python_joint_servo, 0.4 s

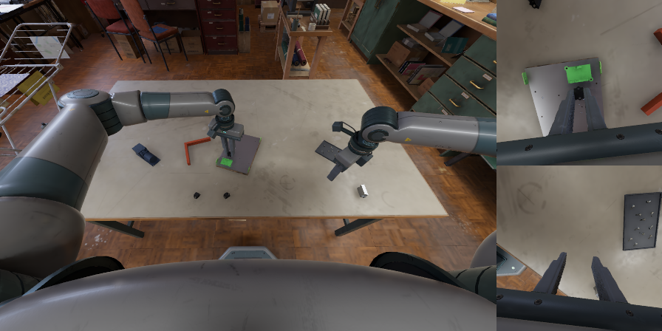R joints 85 66 -102 131 -106 81 32, 449 -344 103, 5 -5 -100, 58 -81 7, 50. L joints 79 24 -97 96 -101 80 -126, 596 78 51, 0 0 -100, 32 95 0, 18. Torso joints 701. Base. Head -1 56. Camera 126 -2 653, 55 0 -84, -1 -100 0
right.servo_j([1.488, 1.157, -1.775, 2.293, -1.857, 1.412, 0.554])
right.gripper.move(0.050)
left.servo_j([1.385, 0.422, -1.692, 1.672, -1.762, 1.397, -2.197])
left.gripper.move(0.018)
torso.move(0.701)
base.move(0.000, 0.000, 0.000)
head.move(-0.009, 0.986)

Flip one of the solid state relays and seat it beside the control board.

right.servo_j([1.498, 1.123, -1.846, 2.309, -1.947, 1.573, 0.333])
left.gripper.move(0.016)
head.move(-0.011, 0.986)
